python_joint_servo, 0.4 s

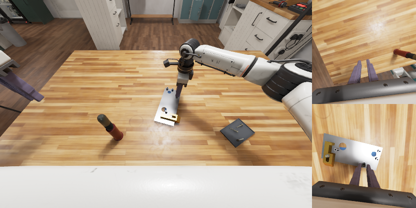R joints 79 23 -86 73 -100 86 151, 549 -130 60, 1 0 -100, 98 -20 1, 20. L joints 72 80 -52 106 93 -111 17, 381 442 232, 0 0 -100, -14 -99 0, 20. Torso joints 329. Base. Head 0 55. Camera 142 0 527, 57 0 -82, 0 -100 0
right.servo_j([1.384, 0.406, -1.509, 1.273, -1.739, 1.507, 2.640])
right.gripper.move(0.020)
left.servo_j([1.257, 1.398, -0.901, 1.848, 1.622, -1.934, 0.299])
left.gripper.move(0.020)
torso.move(0.329)
base.move(0.000, 0.000, 0.000)
head.move(0.000, 0.960)

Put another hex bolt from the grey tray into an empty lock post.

right.servo_j([1.393, 0.583, -1.456, 1.448, -1.684, 1.506, 2.577])
